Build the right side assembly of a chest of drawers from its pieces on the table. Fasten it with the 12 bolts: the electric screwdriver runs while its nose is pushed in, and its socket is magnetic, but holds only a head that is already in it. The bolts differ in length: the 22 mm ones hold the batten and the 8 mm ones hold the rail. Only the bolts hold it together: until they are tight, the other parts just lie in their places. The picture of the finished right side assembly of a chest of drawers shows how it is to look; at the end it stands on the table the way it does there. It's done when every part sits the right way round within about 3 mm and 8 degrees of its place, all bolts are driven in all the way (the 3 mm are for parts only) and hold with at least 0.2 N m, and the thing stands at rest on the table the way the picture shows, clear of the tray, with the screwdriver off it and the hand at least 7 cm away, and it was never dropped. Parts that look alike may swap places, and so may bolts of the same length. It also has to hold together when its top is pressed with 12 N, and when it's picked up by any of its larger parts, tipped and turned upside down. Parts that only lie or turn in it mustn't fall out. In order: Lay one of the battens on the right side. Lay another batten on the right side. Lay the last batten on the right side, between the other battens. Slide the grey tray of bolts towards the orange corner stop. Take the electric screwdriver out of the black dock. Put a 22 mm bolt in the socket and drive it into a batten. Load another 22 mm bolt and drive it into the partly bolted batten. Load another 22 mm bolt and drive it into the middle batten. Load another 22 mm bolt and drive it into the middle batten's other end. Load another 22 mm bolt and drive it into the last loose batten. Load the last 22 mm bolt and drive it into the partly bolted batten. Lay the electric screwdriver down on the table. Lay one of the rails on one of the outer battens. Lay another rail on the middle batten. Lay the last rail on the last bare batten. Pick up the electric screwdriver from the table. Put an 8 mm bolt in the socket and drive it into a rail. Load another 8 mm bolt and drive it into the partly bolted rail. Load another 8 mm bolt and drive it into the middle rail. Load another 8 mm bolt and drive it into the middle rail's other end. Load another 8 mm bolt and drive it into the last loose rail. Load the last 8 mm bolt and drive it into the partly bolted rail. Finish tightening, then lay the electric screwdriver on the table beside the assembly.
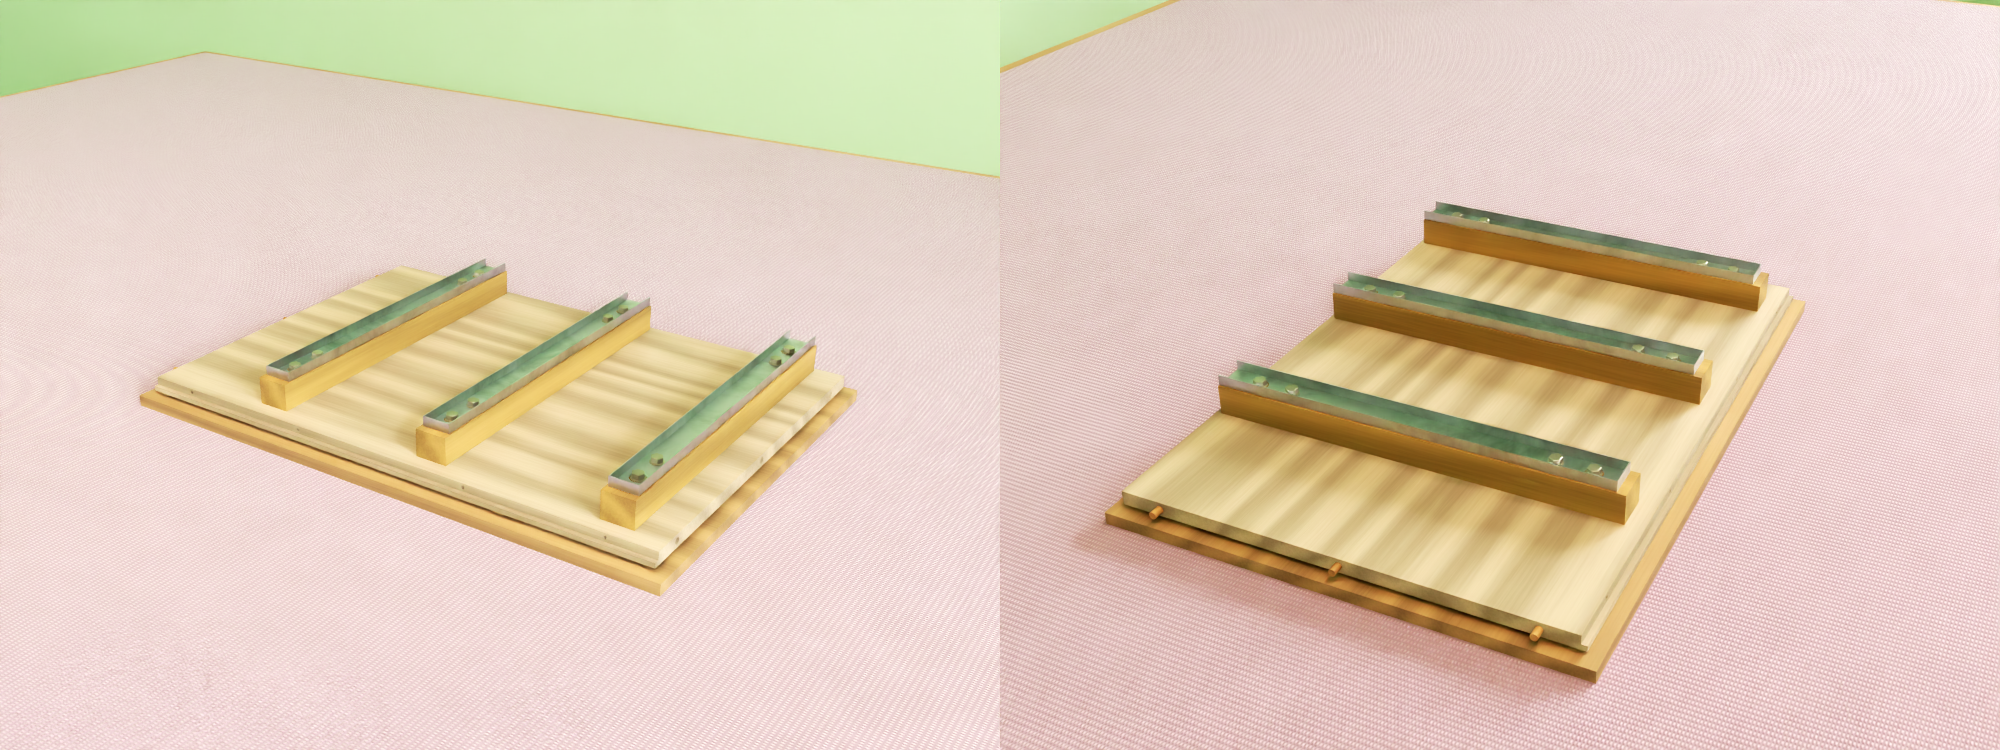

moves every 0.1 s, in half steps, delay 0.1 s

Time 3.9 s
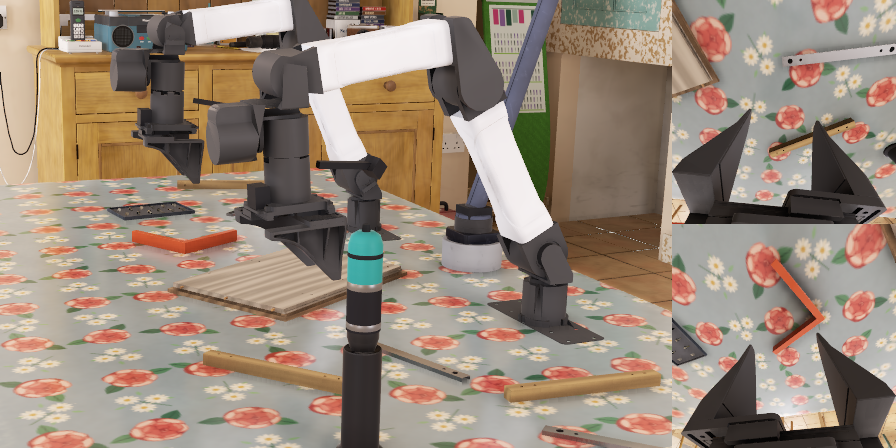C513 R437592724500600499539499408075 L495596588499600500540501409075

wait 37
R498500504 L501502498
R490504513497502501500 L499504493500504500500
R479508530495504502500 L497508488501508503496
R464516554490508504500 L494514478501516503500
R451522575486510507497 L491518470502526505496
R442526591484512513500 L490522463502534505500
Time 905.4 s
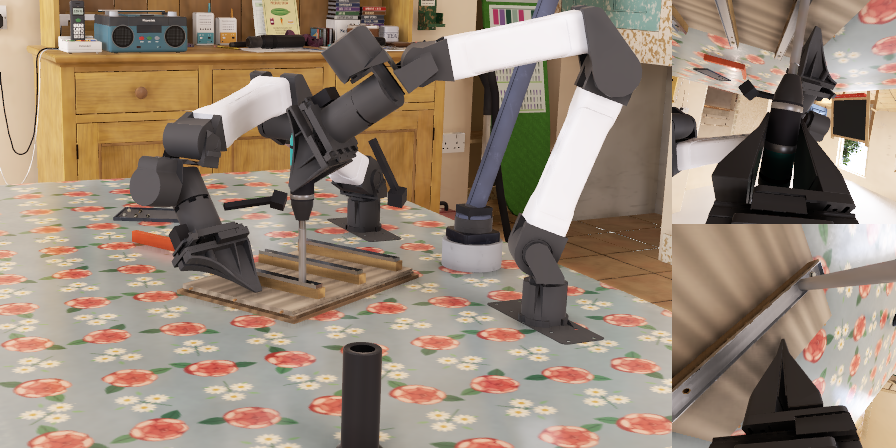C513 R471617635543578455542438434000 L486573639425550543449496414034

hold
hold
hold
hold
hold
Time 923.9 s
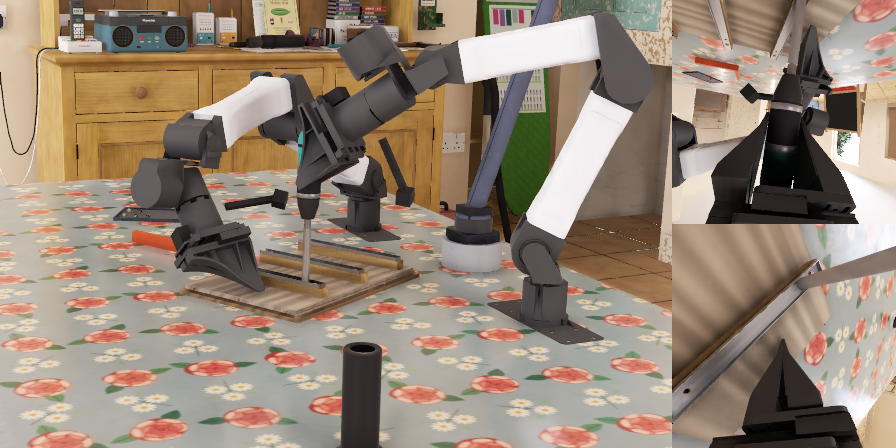C513 R472617635545578456541438433000 L488573641420549535454488412035

hold
hold
hold
hold
hold
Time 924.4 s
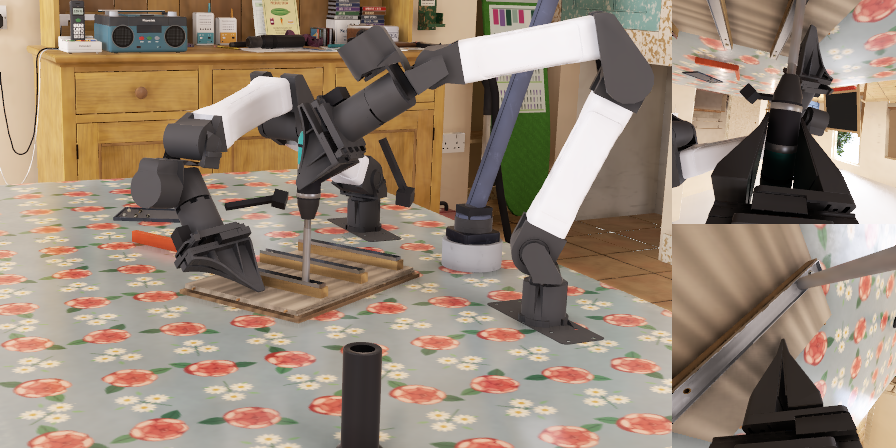C513 R472617635545578456541438433000 L488573641420549535454488412035

hold
hold
hold
hold
hold
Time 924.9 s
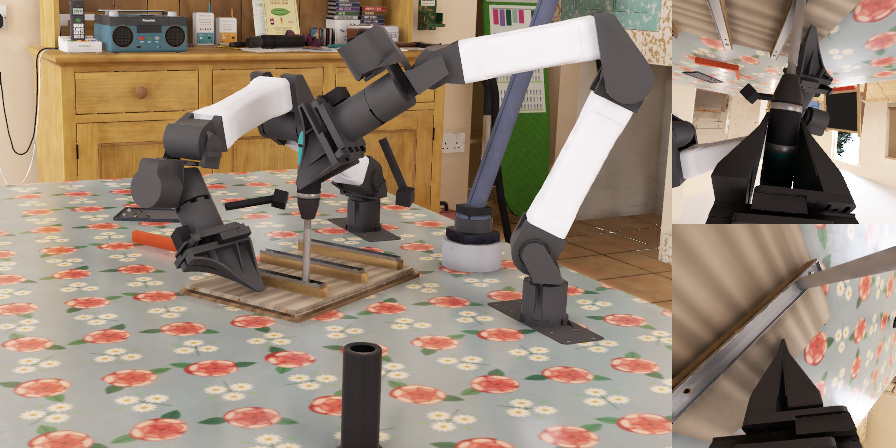C513 R472617635545578456541438433000 L488573641420549535454488412035

hold
hold
hold
hold
hold
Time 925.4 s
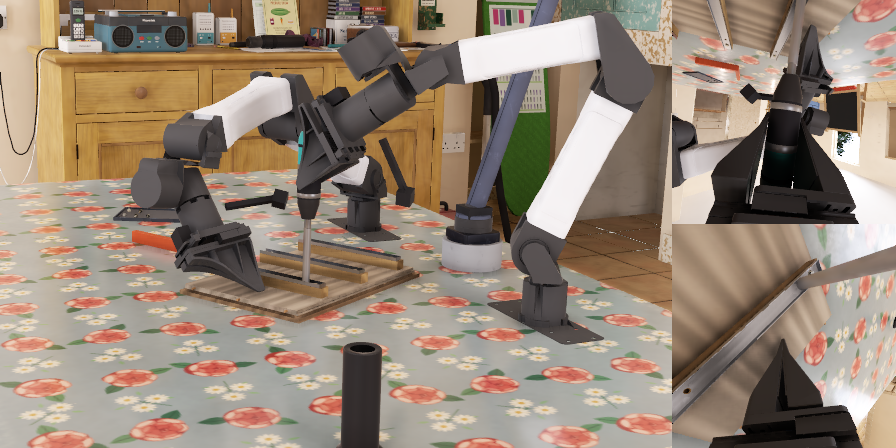C513 R472617636545578456541438433000 L488573641420549535454488412035

hold
hold
hold
hold
hold
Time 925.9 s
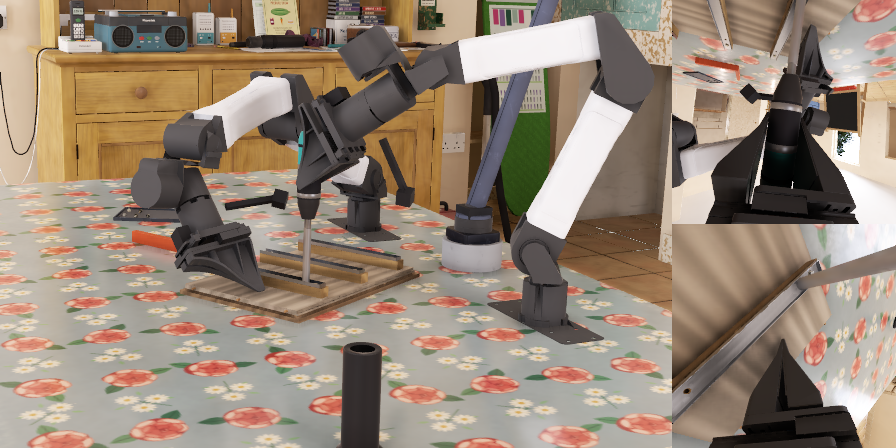C513 R472617636545578456541438433000 L488573641420549535454488412035

hold
hold
hold
hold
hold
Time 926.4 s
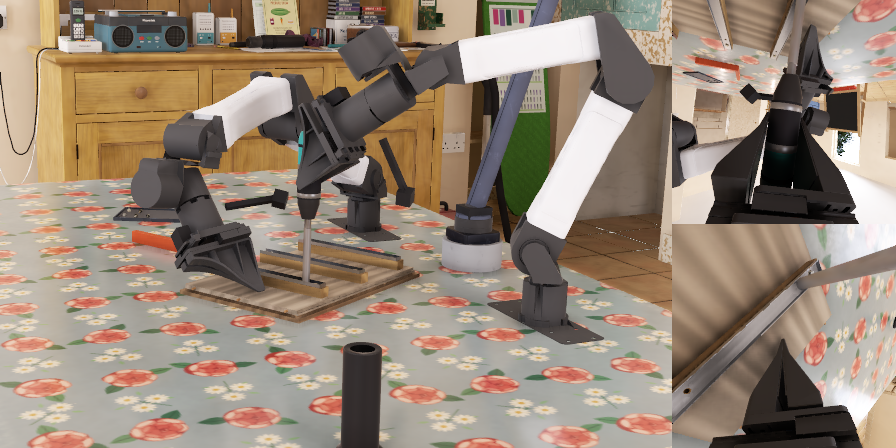C513 R472617636545578456541438433000 L488573641420549535454488412035

hold
hold
hold
hold
hold
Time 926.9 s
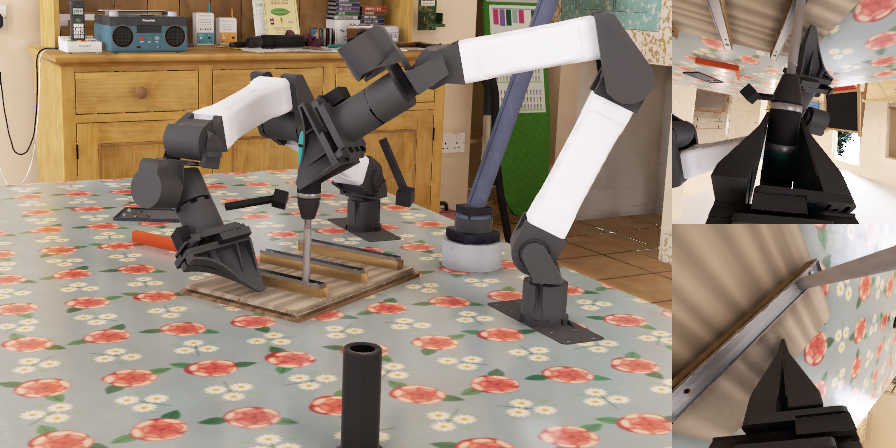C513 R472617636545578456541438433000 L488573641420549535454487412035

hold
hold
hold
hold
hold
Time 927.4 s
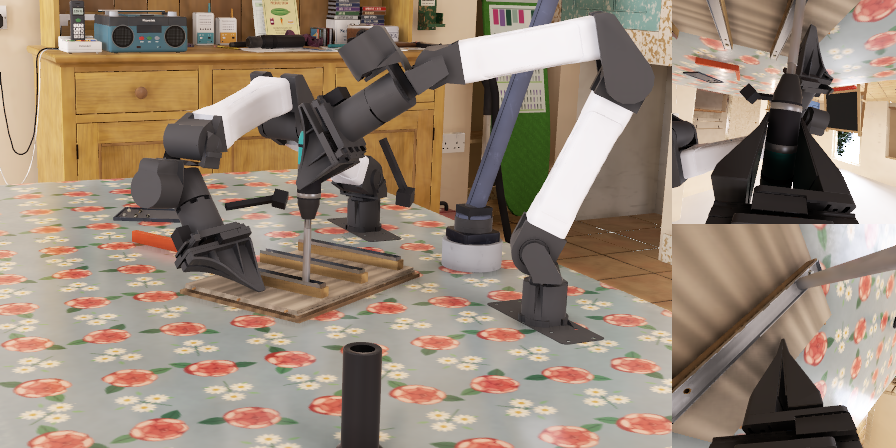C513 R472617636545578456541438433000 L488573641420549535453487412035

hold
hold
hold
hold
hold
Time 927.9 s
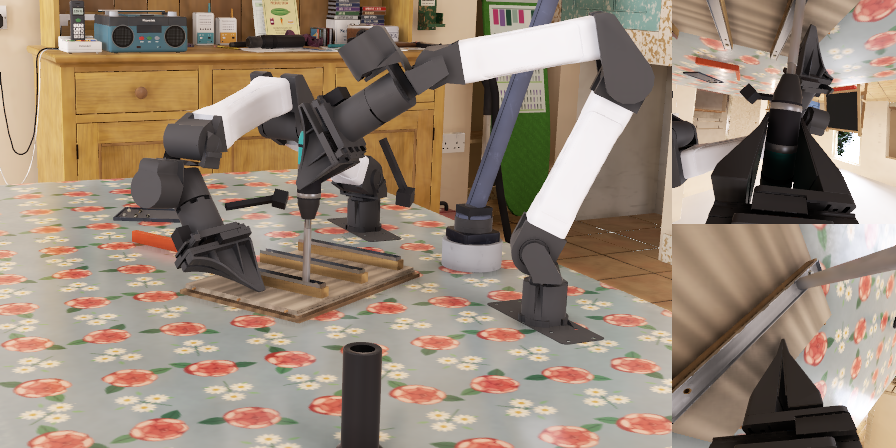C513 R472617636545578456541438433000 L488573641420549535453487412035

hold
hold
hold
hold
hold
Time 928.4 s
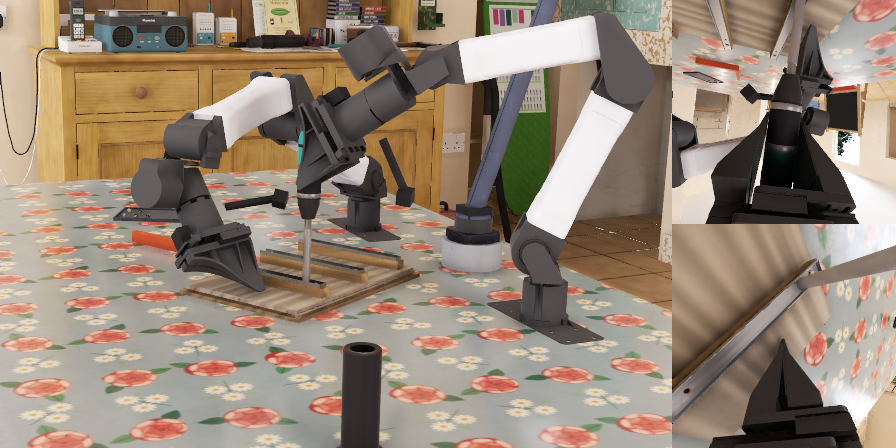C513 R472617636545578456541438433000 L488573641420549535453487412035

hold
hold
hold
hold
hold
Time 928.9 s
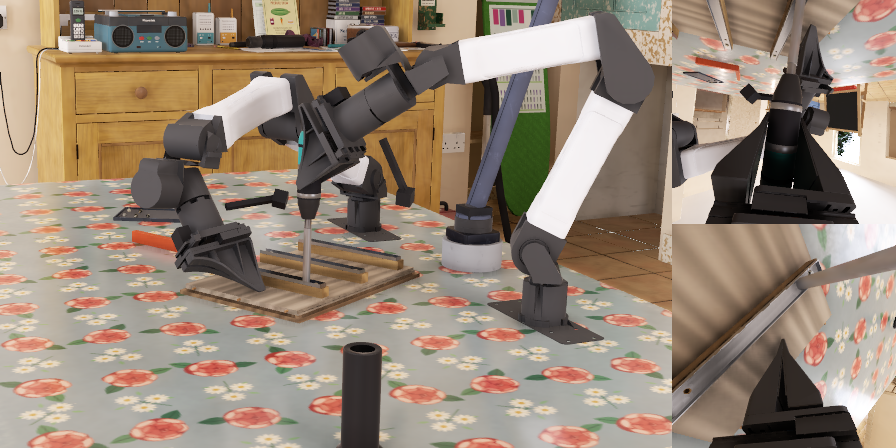C513 R472617636545578456541438433000 L488573641420549535453487412035

hold
hold
hold
hold
hold
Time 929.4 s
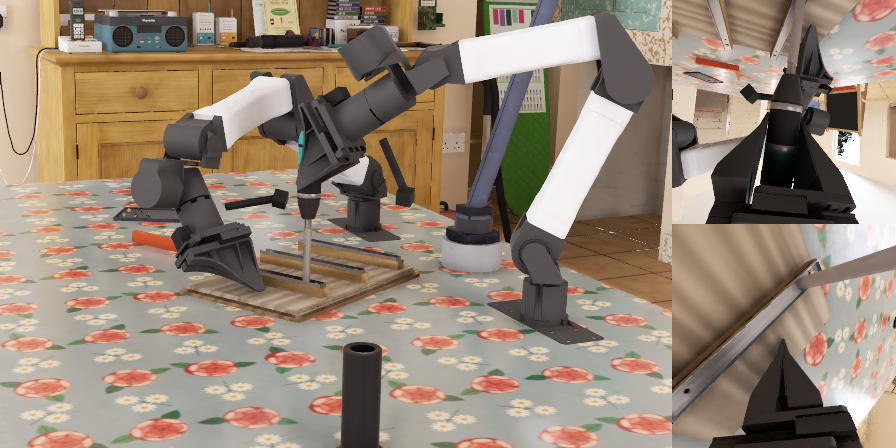C513 R472617636545578456541438433000 L488573641420549535453487412035

hold
hold
hold
hold
hold
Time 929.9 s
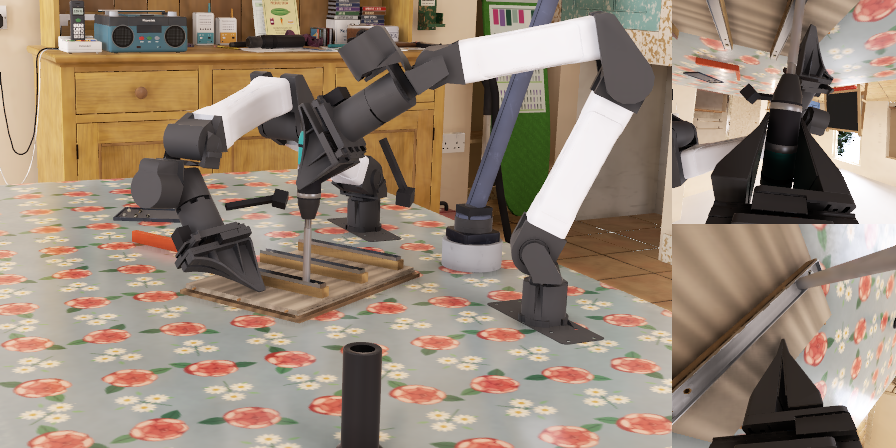C513 R472617636545578456541438433000 L488573641420549535453487412035

hold
hold
hold
hold
hold
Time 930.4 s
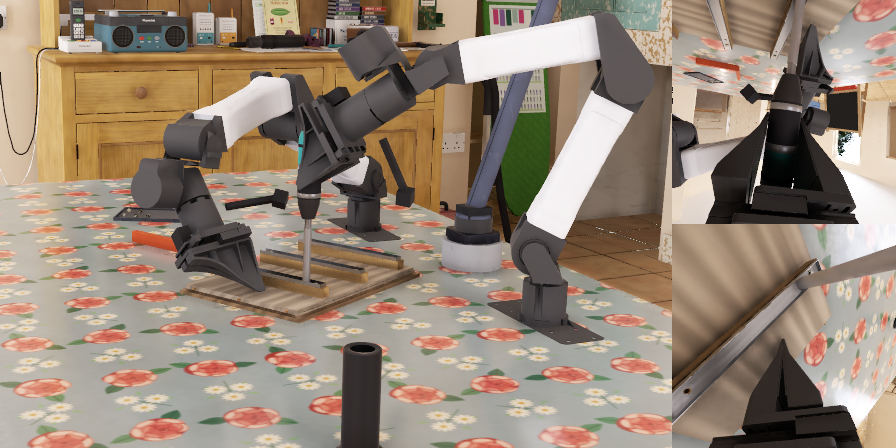C513 R472617636545578456541438433000 L488573642420549535453487412035

hold
hold
hold
hold
hold
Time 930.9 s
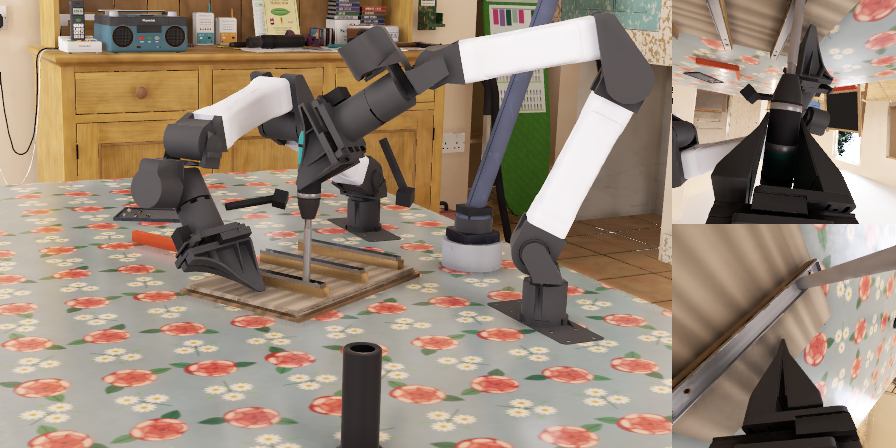C513 R472617636545578456541438433000 L488573642420549536453487412035

hold
hold
hold
hold
hold
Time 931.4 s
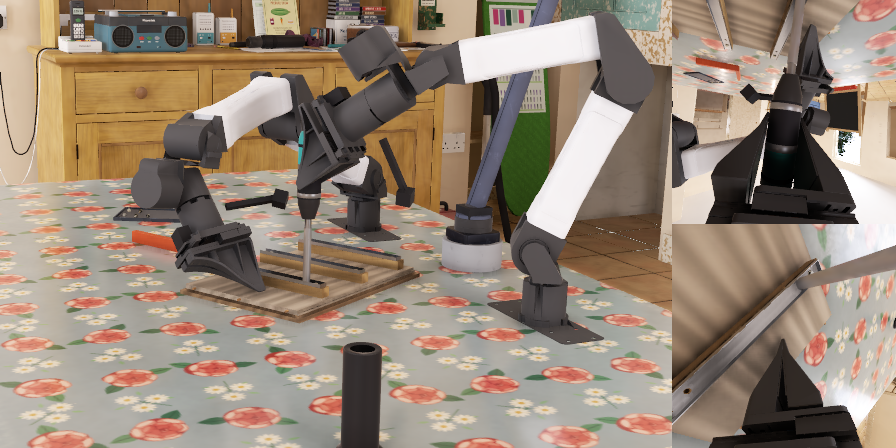C513 R472617636545578456541438433000 L488573642420549536453487413035

hold
hold
hold
hold
hold
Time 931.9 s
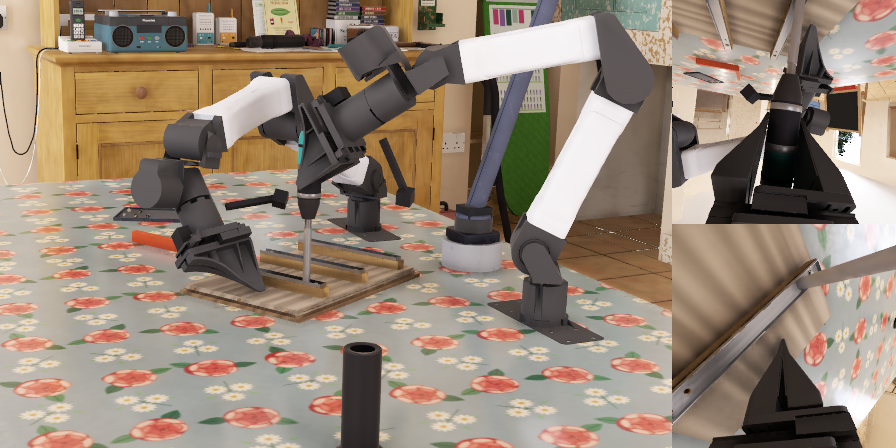C513 R472617636545578456541438433000 L488573642420549536453487413035

hold
hold
hold
hold
hold
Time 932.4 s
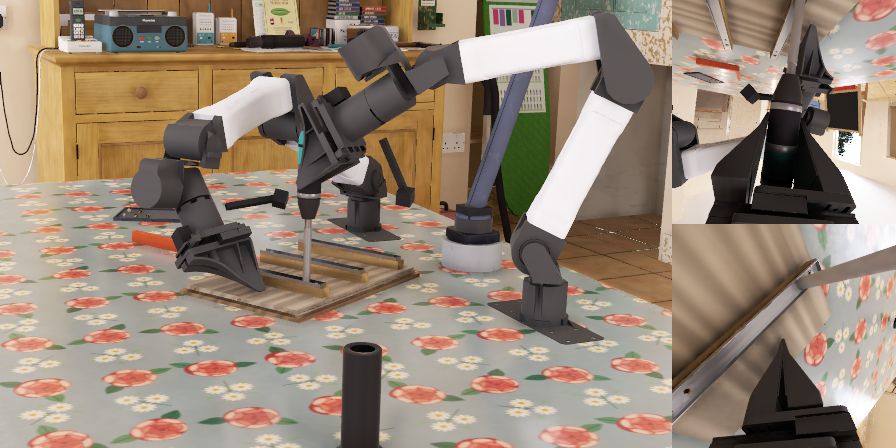C513 R472617636545578456541438433000 L488573642420549536453487413035

hold
hold
hold
hold
hold
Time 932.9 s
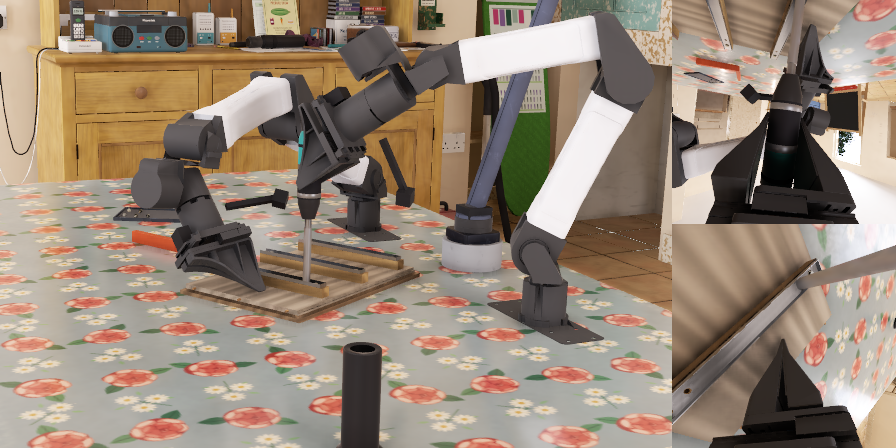C513 R472617636545578456541438433000 L488573642420549536453487413035

hold
hold
hold
hold
hold
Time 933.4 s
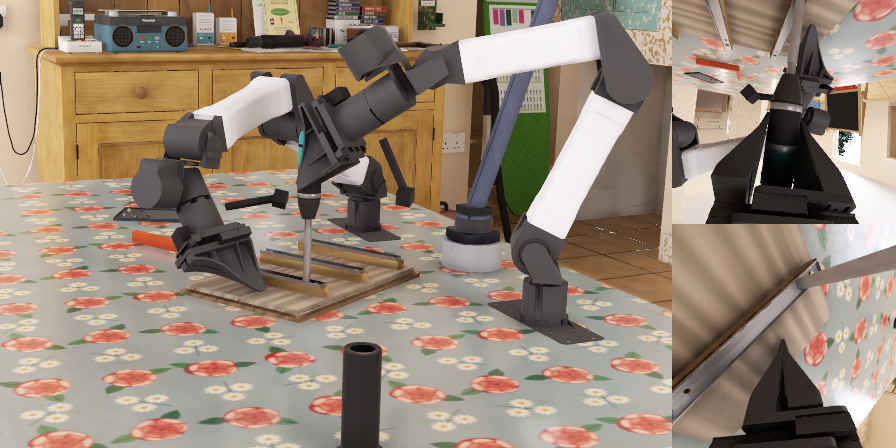C513 R472617636545578456541438433000 L488573642420549536453487413035

hold
hold
hold
hold
hold
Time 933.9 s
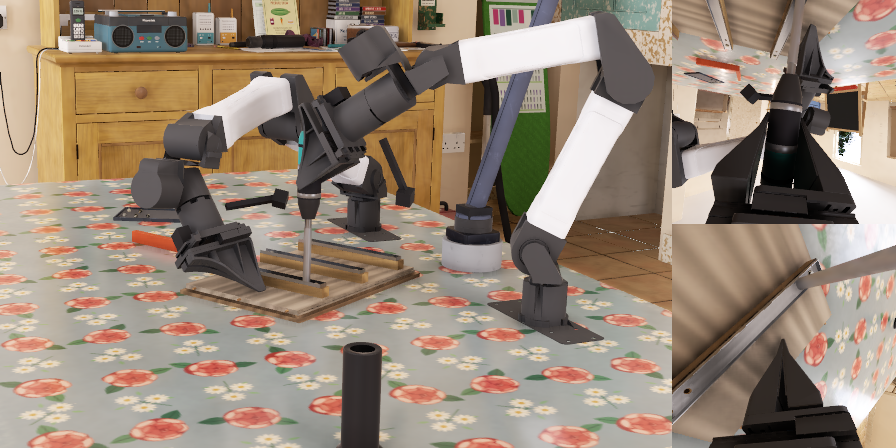C513 R472617636545578456541438433000 L488573642420549536453487413035

hold
hold
hold
hold
hold
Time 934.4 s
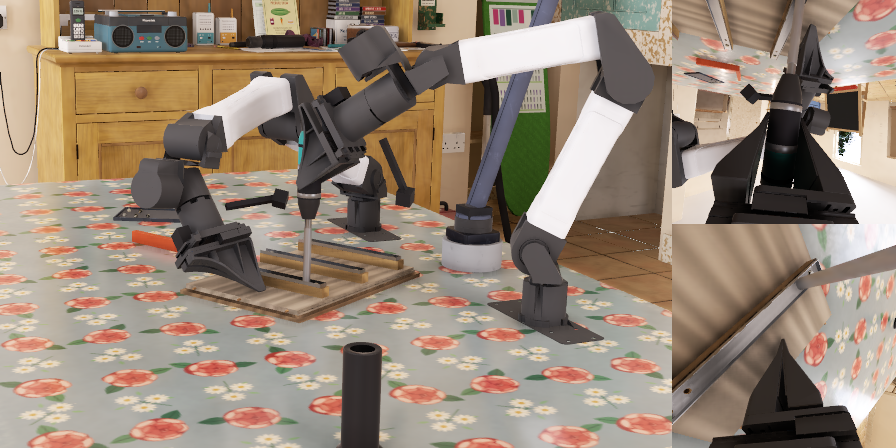C513 R472617636545578456541438433000 L488573642420549536453487413035

hold
hold
hold
hold
hold
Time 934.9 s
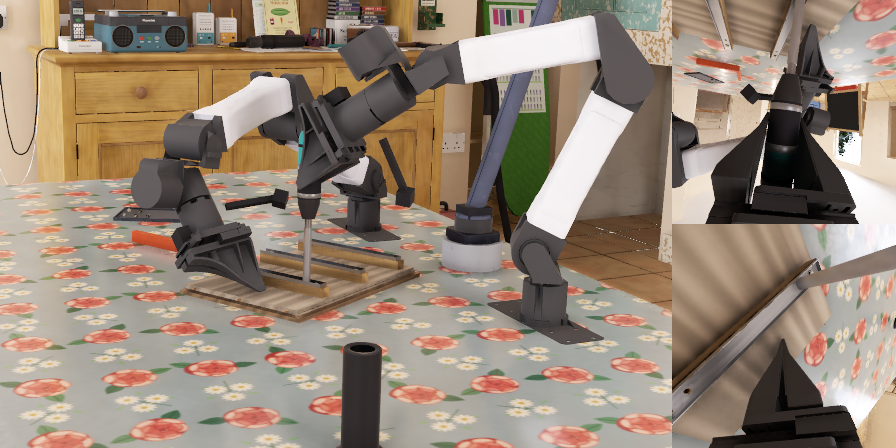C513 R472617636545578456541438433000 L488573642420549536453487413035

hold
hold
hold
hold
hold
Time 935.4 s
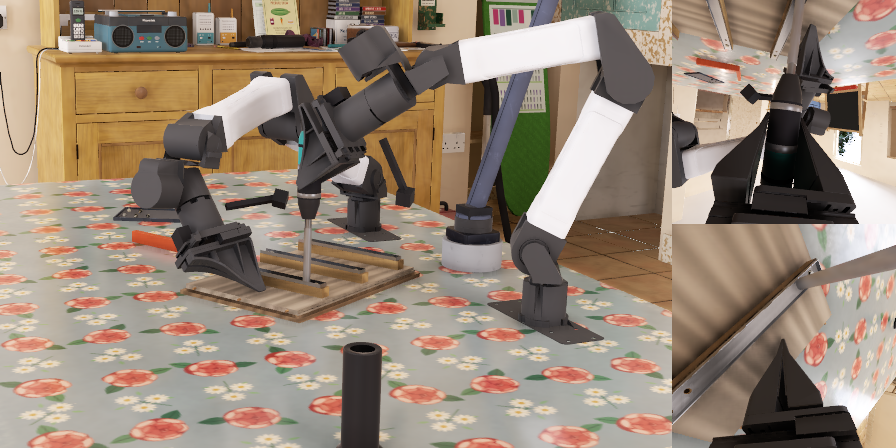C513 R472617636545578456541438433000 L488573642420549536453487413035

hold
hold
hold
hold
hold
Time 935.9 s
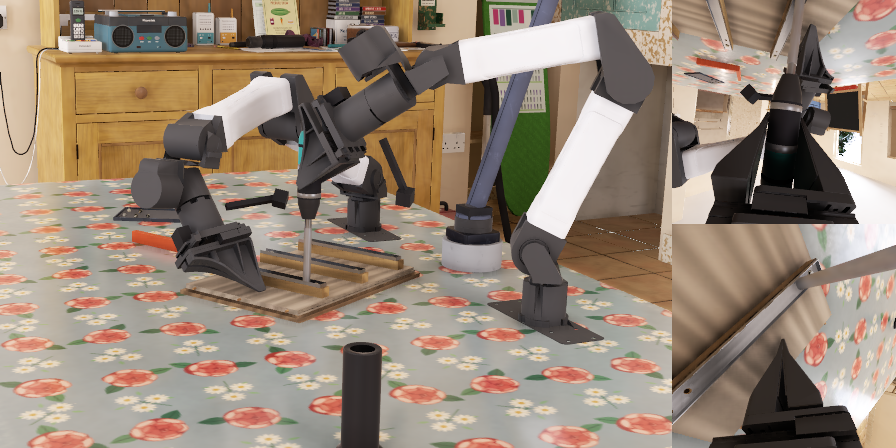C513 R472617636545578456541438433000 L488573642420549536453487413035

hold
hold
hold
hold
hold
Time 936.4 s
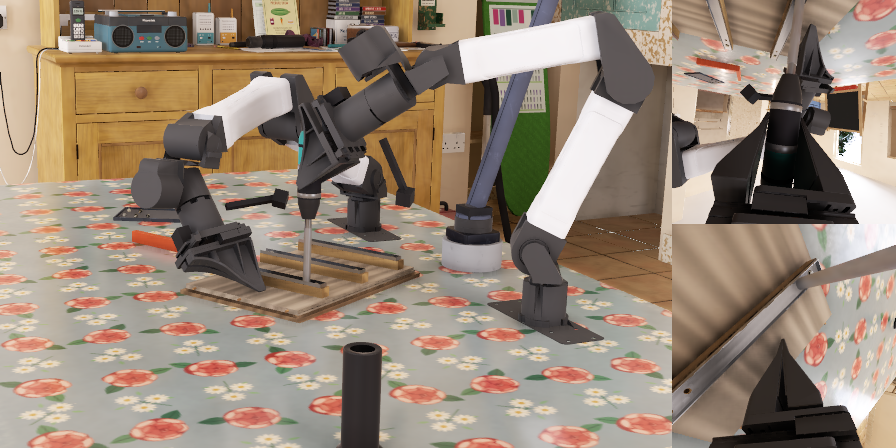C513 R472617636545578456541438433000 L488573642420549536453487413035

hold
hold
hold
hold
hold
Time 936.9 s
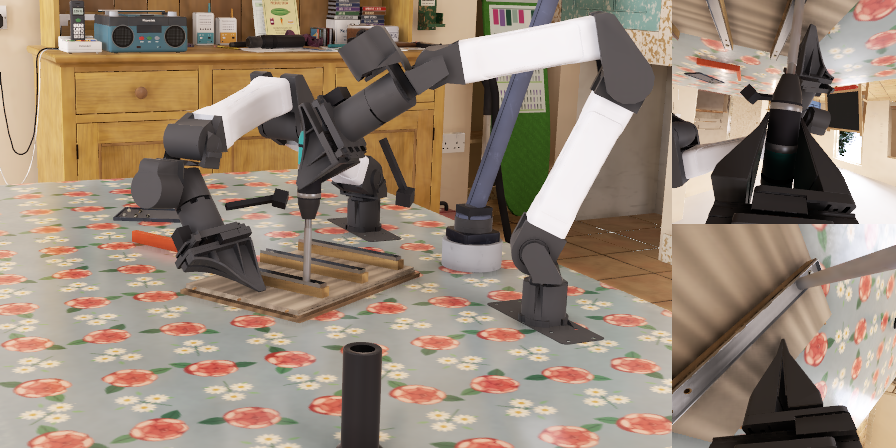C513 R472617636545578456541438433000 L488573642420549536453487413035

hold
hold
hold
hold
hold
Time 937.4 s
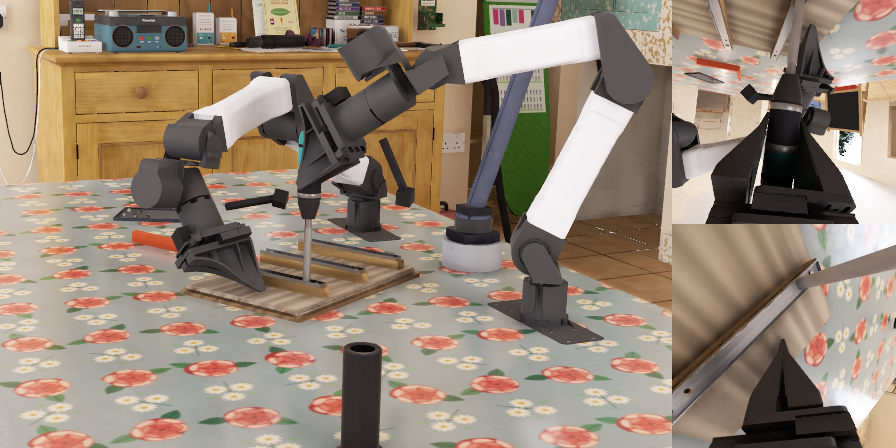C513 R472617636545578456541438433000 L488573642420549536453487413035

hold
hold
hold
hold
hold
